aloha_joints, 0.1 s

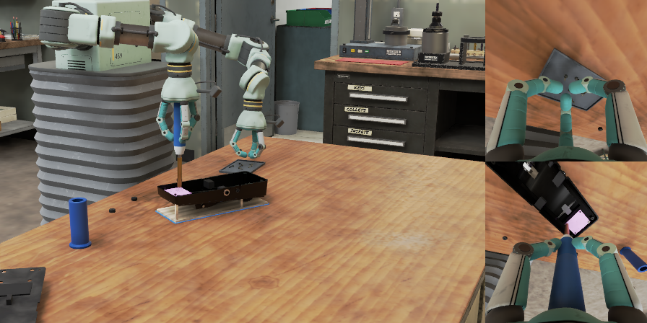R joints 100 53 -105 92 -116 100 -70, 521 -351 193, 0 -1 -100, -24 -97 1, 22, tips 0 -17 145, 16 10 146, -19 11 145. L joints 72 32 -94 98 101 -86 -109, 477 110 27, -1 -13 -99, 93 -36 4, 12, tips 0 14 132, 12 -7 133, -12 -7 132. Torso joints 361. Base. Camera 1430 -1774 576, -44 86 -26, 89 46 0
[1.258, 0.552, -1.636, 1.709, 1.763, -1.498, -1.902, 0.08, 0.000, 0.014, 0.132, 0.012, -0.007, 0.133, -0.012, -0.007, 0.132, 1.749, 0.929, -1.830, 1.597, -2.018, 1.745, -1.217, 0.16, 0.000, -0.017, 0.145, 0.016, 0.010, 0.146, -0.019, 0.011, 0.145, 0.361, 0.000, 0.000, 0.000]

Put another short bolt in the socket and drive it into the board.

[1.258, 0.545, -1.634, 1.694, 1.770, -1.500, -1.912, 0.08, 0.000, 0.013, 0.133, 0.012, -0.007, 0.133, -0.012, -0.007, 0.132, 1.699, 0.925, -1.831, 1.577, -2.016, 1.701, -1.211, 0.05, 0.000, 0.007, 0.131, -0.016, -0.009, 0.122, 0.013, -0.007, 0.123, 0.360, 0.000, 0.000, 0.000]
